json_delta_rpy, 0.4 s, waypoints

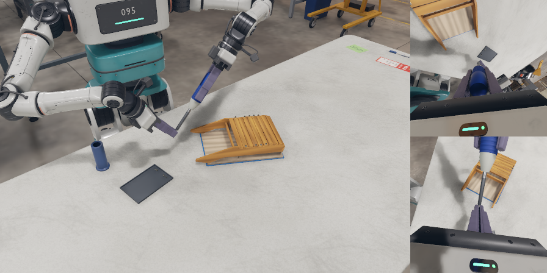R 425 2 123, 0 63 -77, 100 0 0, 2. L 424 107 233, 0 -63 -77, 87 -38 32, 37. Base. Camera 1227 -339 809, -67 39 -63, 51 86 0

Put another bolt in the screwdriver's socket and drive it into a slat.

{"right": {"position": {"x": 0.0, "y": -0.1, "z": 0.1}, "grip": 0.17}, "left": {"position": {"x": -0.4, "y": 1.3, "z": 2.0}, "rotation": {"roll": 0.2, "pitch": -0.1, "yaw": 0.0}, "grip": 0.21}, "base": {"forward": -0.1, "left": 0.0, "turn_left": 0.0}}
